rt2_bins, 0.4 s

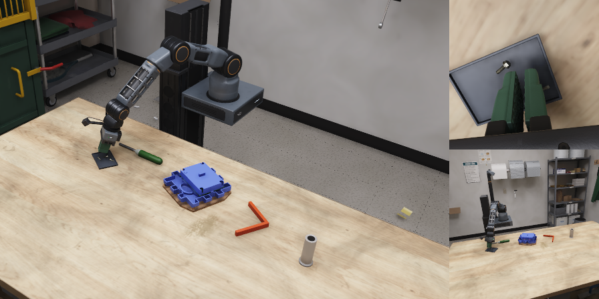R -145 -594 800, -23 -25 -94, -72 69 -1, 7. Base. Camera 1100 -1837 1964, -40 73 -55, 85 52 8

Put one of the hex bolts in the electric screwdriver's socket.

0 130 119 118 128 128 128 232 128 128 128
